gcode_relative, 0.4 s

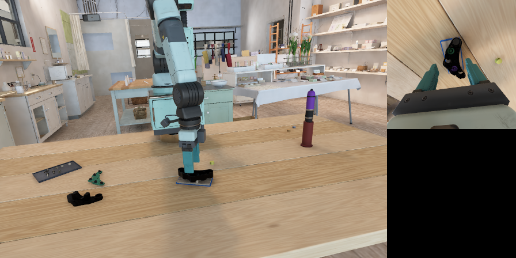R 474 -15 66, 0 0 -100, -90 44 0, 66. Camera 1149 -133 392, -94 18 -29, 20 98 -6

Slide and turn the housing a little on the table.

G91 G1 X2.3 Y0.9 Z-21.8 A0.0 B0.0 C0.5 S66.0
